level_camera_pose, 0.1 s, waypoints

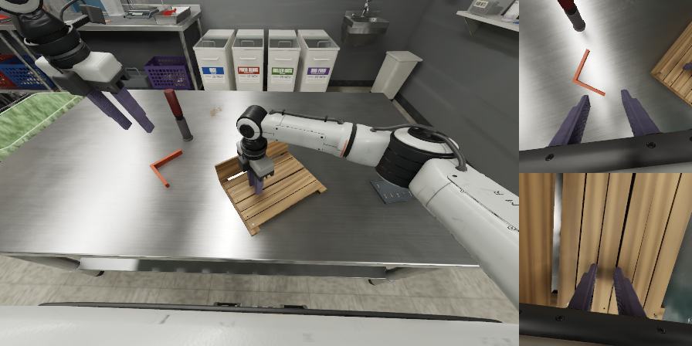R -14 492 339, 0 100 1, 54 1 -84, 30. L -316 268 377, 5 98 20, 98 -1 -20, 56. Base. Head 2 51. Camera 523, 0 78 63, 100 0 0
R497623335500600501554501416030 L421567344505598520598499480056 B500500500 E500500

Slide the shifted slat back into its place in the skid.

R497623335500600501554501416039 L421567344505598520598500479056
